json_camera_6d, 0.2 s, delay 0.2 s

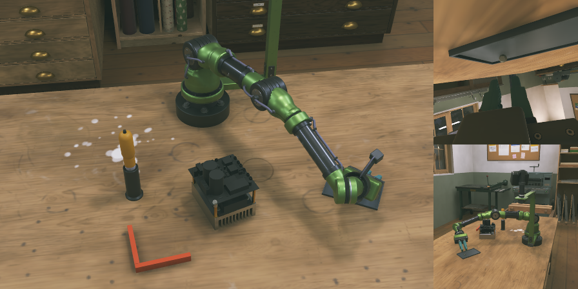R 407 88 1439, 52 -8 85, -79 -41 45, 18. Camera 1070, 0 -75 -66
{"arm": {"position": [0.407, 0.088, 1.439], "rotation": [-0.310, 0.910, 0.274, -0.793, -0.407, 0.454], "gripper": 0.018}}

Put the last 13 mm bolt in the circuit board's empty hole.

{"arm": {"position": [0.408, 0.094, 1.444], "rotation": [-0.304, 0.911, 0.279, -0.793, -0.404, 0.456], "gripper": 0.018}}
